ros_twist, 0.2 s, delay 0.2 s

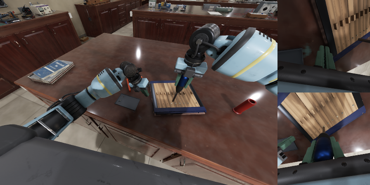R 562 -125 199, -1 1 -100, -16 -99 0, 35. L 573 41 67, 4 -50 -86, -32 -83 47, 2. Base. Head 12 50. Camera 199 15 522, 63 13 -76, 20 -98 0

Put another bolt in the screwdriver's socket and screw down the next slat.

right_twist: {linear: {x: 0.000, y: 0.000, z: 0.000}, angular: {x: 0.00, y: 0.00, z: 0.00}}
right_gripper: {position: 0.025}
left_twist: {linear: {x: 0.037, y: -0.077, z: 0.008}, angular: {x: -0.49, y: 1.06, z: 1.40}}
left_gripper: {position: 0.003}
cmd_vel: {linear: {x: 0.000, y: 0.000}, angular: {z: 0.00}}
head: {pan: 0.00, tilt: 0.00}
